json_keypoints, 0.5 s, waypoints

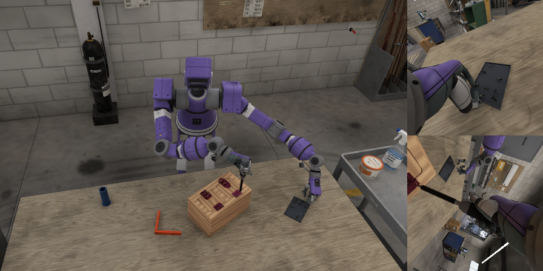R 575 238 320, 90 28 -33, -32 95 -7, 0, tips 65 96 78, 21 30 72, 6 27 61, -11 25 58. L 462 606 35, 5 -26 -96, -98 -18 0, 7, tips 17 -31 106, 18 -62 107, 7 -43 74, -10 -40 66. Base. Camera 1537 -10 1386, -76 3 -64, 1 100 3
{"right": {"points": [467.0, 204.9, 359.9, 578.4, 229.0, 321.0, 572.0, 247.9, 319.7], "thumb": [64.9, 95.9, 78.2], "index": [20.9, 29.8, 72.3], "middle": [5.5, 27.1, 60.9], "ring": [-11.4, 24.6, 58.5]}, "left": {"points": [456.6, 637.6, 150.6, 449.1, 603.6, 35.0, 475.3, 608.2, 35.0], "thumb": [17.0, -31.3, 106.3], "index": [17.8, -62.4, 107.3], "middle": [6.7, -43.4, 73.6], "ring": [-9.9, -40.0, 65.7]}, "base": [0.0, 0.0, 0.000]}

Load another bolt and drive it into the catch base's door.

{"right": {"points": [466.7, 205.4, 352.3, 577.8, 229.5, 312.7, 571.5, 248.4, 311.4], "thumb": [64.6, 95.2, 80.2], "index": [21.2, 29.9, 67.1], "middle": [4.8, 30.6, 58.7], "ring": [-11.4, 27.5, 52.5]}, "left": {"points": [456.5, 637.5, 150.5, 449.2, 603.4, 34.9, 475.0, 608.1, 34.9], "thumb": [17.0, -31.1, 106.4], "index": [17.4, -62.3, 107.2], "middle": [6.6, -43.5, 73.8], "ring": [-9.9, -39.9, 65.8]}, "base": [-0.1, 0.2, 0.000]}
